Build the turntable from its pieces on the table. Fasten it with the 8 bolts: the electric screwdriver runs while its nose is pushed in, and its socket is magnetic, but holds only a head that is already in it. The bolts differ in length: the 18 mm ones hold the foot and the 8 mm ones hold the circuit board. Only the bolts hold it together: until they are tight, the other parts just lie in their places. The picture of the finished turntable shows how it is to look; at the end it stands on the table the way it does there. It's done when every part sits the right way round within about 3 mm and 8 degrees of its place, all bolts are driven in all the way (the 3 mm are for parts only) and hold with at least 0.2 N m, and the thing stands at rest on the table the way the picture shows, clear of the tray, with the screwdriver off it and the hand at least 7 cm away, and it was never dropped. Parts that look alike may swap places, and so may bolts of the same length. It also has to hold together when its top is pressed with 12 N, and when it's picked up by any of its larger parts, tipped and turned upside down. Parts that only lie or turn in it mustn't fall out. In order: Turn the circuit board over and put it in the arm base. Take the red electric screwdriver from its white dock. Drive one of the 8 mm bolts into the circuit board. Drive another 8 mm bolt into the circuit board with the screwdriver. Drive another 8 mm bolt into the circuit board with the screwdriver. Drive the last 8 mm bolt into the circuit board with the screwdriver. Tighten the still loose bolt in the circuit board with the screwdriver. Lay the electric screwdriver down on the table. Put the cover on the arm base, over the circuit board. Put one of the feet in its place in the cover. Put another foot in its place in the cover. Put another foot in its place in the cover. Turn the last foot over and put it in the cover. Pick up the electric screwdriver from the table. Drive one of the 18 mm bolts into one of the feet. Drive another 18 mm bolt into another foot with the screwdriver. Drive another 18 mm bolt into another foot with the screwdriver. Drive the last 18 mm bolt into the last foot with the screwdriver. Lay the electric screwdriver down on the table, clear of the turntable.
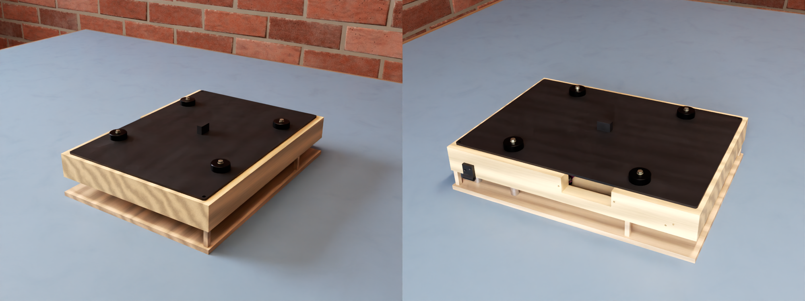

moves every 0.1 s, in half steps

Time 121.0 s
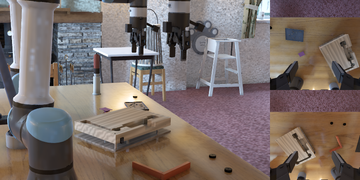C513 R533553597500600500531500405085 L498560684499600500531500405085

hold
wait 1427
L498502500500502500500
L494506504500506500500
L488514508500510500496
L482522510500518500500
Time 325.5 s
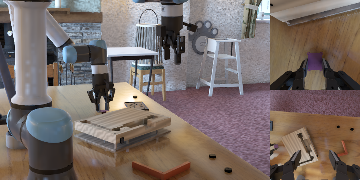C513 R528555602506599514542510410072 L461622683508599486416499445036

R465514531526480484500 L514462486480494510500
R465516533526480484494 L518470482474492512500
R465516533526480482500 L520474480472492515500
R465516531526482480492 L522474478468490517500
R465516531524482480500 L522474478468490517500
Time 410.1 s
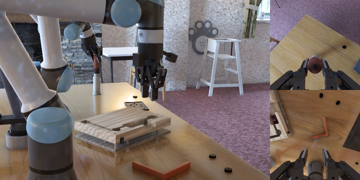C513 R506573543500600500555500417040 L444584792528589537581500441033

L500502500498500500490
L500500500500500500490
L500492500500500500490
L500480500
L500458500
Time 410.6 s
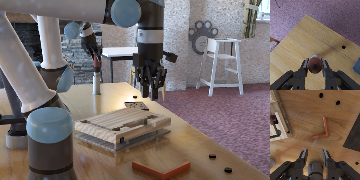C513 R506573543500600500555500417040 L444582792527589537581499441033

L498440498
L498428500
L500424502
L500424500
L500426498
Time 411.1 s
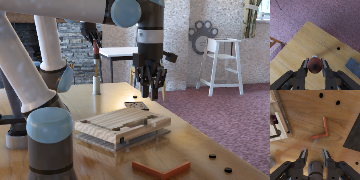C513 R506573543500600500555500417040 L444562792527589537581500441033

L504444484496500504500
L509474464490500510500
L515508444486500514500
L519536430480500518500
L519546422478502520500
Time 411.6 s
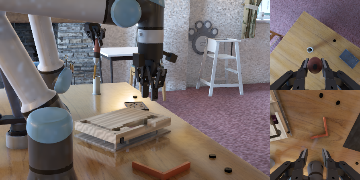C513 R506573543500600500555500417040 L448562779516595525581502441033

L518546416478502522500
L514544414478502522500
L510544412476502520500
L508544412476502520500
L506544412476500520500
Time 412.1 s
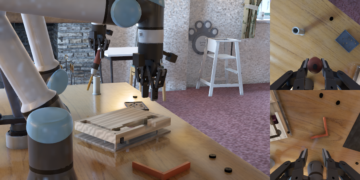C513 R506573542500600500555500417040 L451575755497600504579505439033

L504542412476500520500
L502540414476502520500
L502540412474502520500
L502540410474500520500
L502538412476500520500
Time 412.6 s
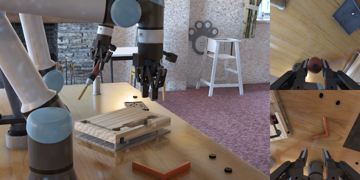C513 R506573542500600500555500417040 L451586730479596482578505437033

L500540412474502520500
L498538412474502520500
L498538412474500520500
L496538412474500520500
L494540410474500520500
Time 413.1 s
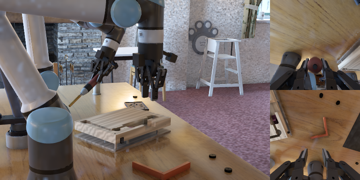C513 R506573543500600500555500417040 L450596706462584462576505435033

L492538412474500518500
L492538414474500518500
L488540414474500520500
L484540412474500520500
L480538414474498518500
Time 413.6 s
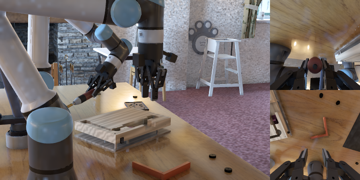C513 R506573543500600500555500417040 L447607682448566445574503433033

L476538414474498518500
L473540419474498518500
L473544429476498518500
L481546448482498512500
L489546470490498508500
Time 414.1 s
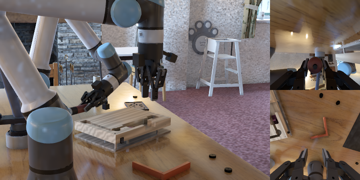C513 R506573543500600500555500417040 L441619664441547434574501433033

L496540488
L498530496
L500516498498500500500
L500506500
hold
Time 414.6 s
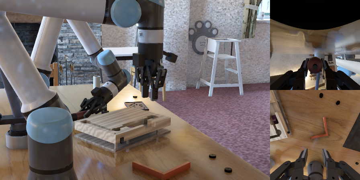C513 R506573542500600500555500417040 L441625663441545434575501433033

hold
hold
hold
hold
hold
hold
hold
hold
hold
hold
hold
L500498500498500502500
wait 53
L500502500500500500500
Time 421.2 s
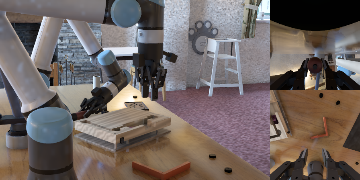C513 R506573543500600500555500417040 L441624663440545433575501434033

L500506500
L500508500
L502508500
L502508500500500500500
L500508500
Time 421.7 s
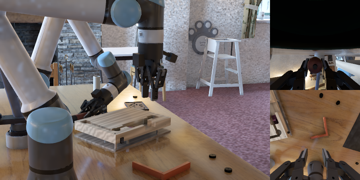C513 R506573543500600500555500417040 L441627663441546434575501433033

L498508500
L500508500
L500508500
L500498500
hold
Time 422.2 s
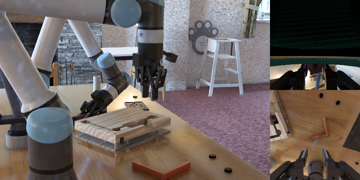C513 R506573543500600500555500417040 L441628663441546434575501433033

L500500500
hold
hold
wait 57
L500502500500500500515
hold
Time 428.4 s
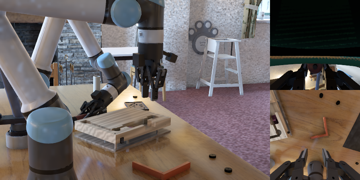C513 R506573542500600500555500417040 L441628663441546434575501433041

hold
hold
hold
hold
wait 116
R498502504 L500494500
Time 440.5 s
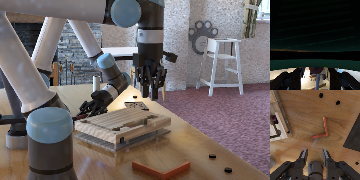C513 R506573543500600500555500417040 L441628663441546434575501433048

R492504516498500502500 L500480500
R483508530494498506500 L502466502
R477512544492496508500 L504452504500500498500
R469516555490496510505 L506446510502500496503
R461522569486496514500 L510448518504502492503
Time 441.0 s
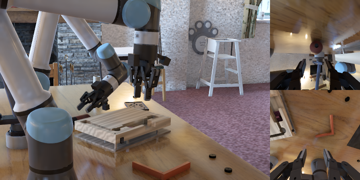C513 R500576554494599492557497418045 L442617665442549435575500434051

R457526577486496516496 L515454532506504488494
R456526581486496516500 L525456546510504482500
R456524583488496516500 L531456561514506478500
R458524581488494516500 L531458571516508474500
R458524581488494516500 L533458579519510470497
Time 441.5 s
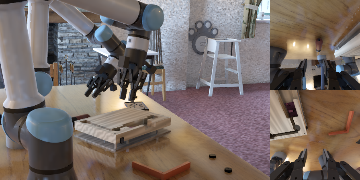C513 R488583576481595477562494422042 L449605680451568445570493429040

R456524581488496516500 L530456583521510470500
R459524579488496518505 L528456585521510472500
R458526581488496518500 L526454585521512472500
R458526581488498518497 L526454585521512472500
R458526581488498518500 L524454586523512472500
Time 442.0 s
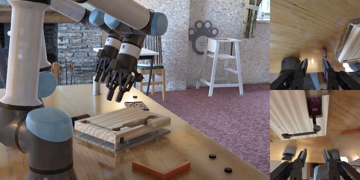C513 R476590598469588464566492425045 L456592704468588464561489421040

R458526581488496518500 L522454588525512472500
R458524581488496518500 L520454586524512474500
R458522581488498518500 L520456584524512474500
R456524581488498518500 L518454584524514474500
R456524581488498520505 L515454578522512476500
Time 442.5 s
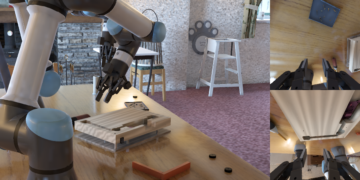C513 R463596621458576451570493429046 L461579727489599487549494413040

R458524581488498520500 L511460568520510480500
R461524579490498518500 L509470552518508484500
R457524579488498520500 L505478538514506490500
R456524581488498520500 L502488522508504494500
R458524581488498520500
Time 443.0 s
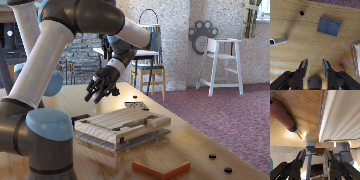C513 R452602641449564442573496432051 L463573738499600499543499410040

R461522579488498520500 L500500502
R458524581488498520500 L500500500
R463526573488500518500
R471532555490500514500
R483534538494500510500
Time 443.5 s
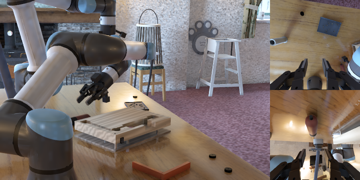C513 R441610661443549434575499434051 L463573738499600499543500410040

R494530518496502506500
R502520506498502504500
R502510502
hold
hold
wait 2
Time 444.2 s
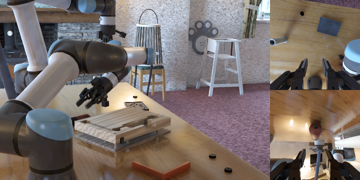C513 R441614663441547434575500433051 L463573738499600499543500410040

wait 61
R500502500
R500510498
R500520498
R500530498
R500536498
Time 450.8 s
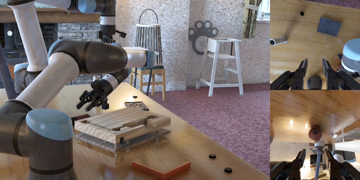C513 R441617663441547434575500433051 L463573738499600499543500410040

R500532498
R500526500
R502526500
R502526500
R500522500
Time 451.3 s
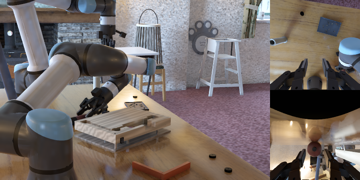C513 R441626662441547434575500433051 L463573738499600499543500410040

R500518502
hold
R500502500
hold
hold
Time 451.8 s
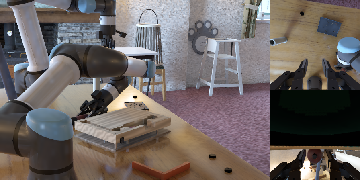C513 R441628662441547434575500433051 L463573738499600499543500410040

hold
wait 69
R500500500500500500460
R500500500500500500460
R500500500500500500460
R498500500500500500490
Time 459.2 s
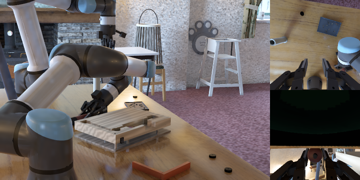C513 R441628662441547434575500433033 L463573738499600499543500410040

R498500500500500500490
R498490500500500500490
R500476500
R502454500
R506442500502500498500
R518436500506500490500
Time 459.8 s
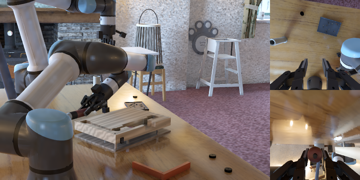C513 R442620662442549435575500433033 L463573738499600499543500410040

R532436501508500482500
R544440501512502476500
R550446501517502472500
R554448499517500470500
R556448499519500470500 L500500500500500500503
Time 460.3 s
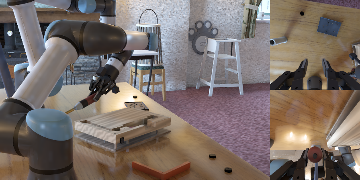C513 R453604663455569443573492432033 L463573738499600499543500410040

R556448501519502470500 L508506498
R554450503519504470500 L518514496500502500491
R554448503519504470500 L532524495500504500500
R556448501521502470500 L544532495500506500488
R556446501521502472500 L556542491500508500500
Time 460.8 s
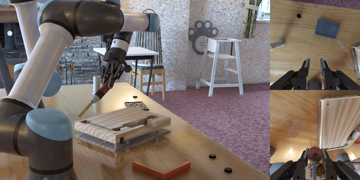C513 R469590663476588460568486428033 L469578737499600499541500409031

R556446501521504472500 L564550489500508498494
R556446501523504472500 L570554487500508498500
R556448501523504472500 L570554487500508498494
R556448503523506472500 L572556487502508498500
R554448503523506472500 L572556487502510498494
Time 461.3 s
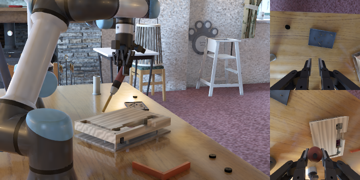C513 R484576664498598481560485421033 L488592734498600499534500406020

R556446503523504472500 L572554487500510498500
R556446503524504474500 L570550485500508498496
R554446503524504474500 L562544489500506496500
R554444503524504474500 L552540491500506496500
R554446501524506474500 L538528493500506498500
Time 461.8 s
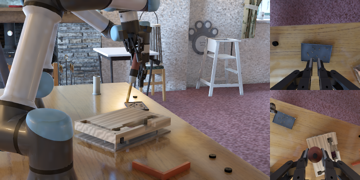C513 R499562664522598503553490416033 L505606731499600500526500404011

R554446501526506476500 L526518494
R548452503524504478500 L514508498
R540462503518502482500 L504504500500500498503
R530472503514502486500
R520480500510502492500
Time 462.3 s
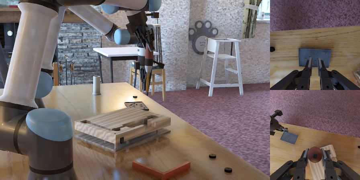C513 R511550665539590520549499413033 L509608730499600500525500403014

R510488500506500496500 L500500500500500500496
hold
R500500500500500498500
hold
hold
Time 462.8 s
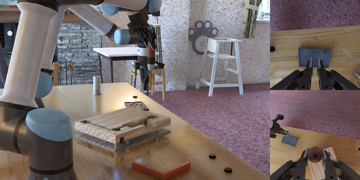C513 R513549665541588523549500413033 L509608730499600500525500403010

hold
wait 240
L500498500
L500486500
L500474500500502500500
L498470498500508500500
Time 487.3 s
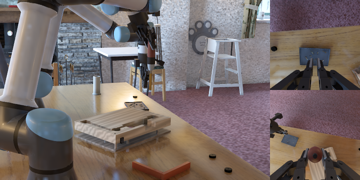C513 R513549665541588523549500413033 L509605730499600500524500403010

L496476494500516500500
L494486490500524500500
L492500488500530500500
L492510488500532500500
L490512486500536502500
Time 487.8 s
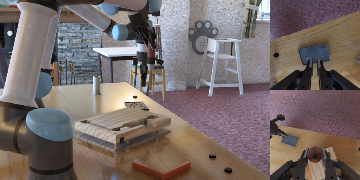C513 R513549665541588523549500413033 L507603727499600500498500400010

L490512484500536502500
L490512486500536500500
L490512486500536500500
L488512486498538500503
L490512486498538500500
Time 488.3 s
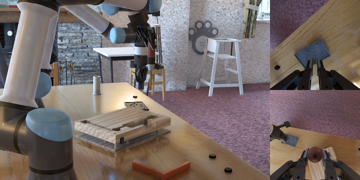C513 R513549665541588523549500413033 L504607723499600499462499407014

L492512486500536500500
L490514484500536500496
L488512484500536500500
L490512484500536500500
L490512486500536500500
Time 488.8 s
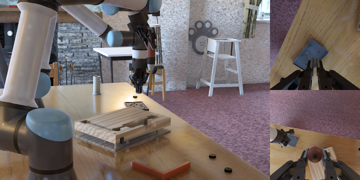C513 R513549665541588523549500413033 L502610719499600499433499426007

L490514486500536500500
L490514484500536500500
L490522484500536500500
L492530486500534500500
L492542490500526500500
